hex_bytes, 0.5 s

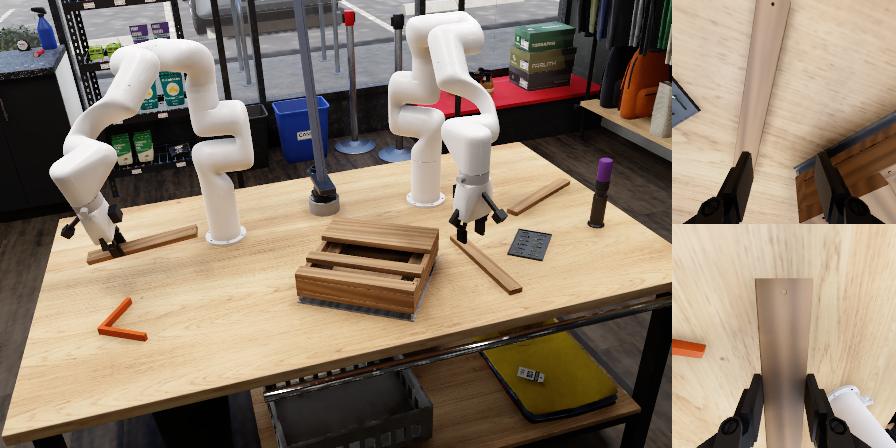R -635 811 1404, 14 95 28, -13 -26 96, 37. L 304 824 1398, 0 100 1, -83 1 -56, 56. Camera 946, -3 49 87, 100 6 0

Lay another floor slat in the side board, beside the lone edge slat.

38F5AA5FB5925EF581FFFAC566AA767F87F3AB85E4
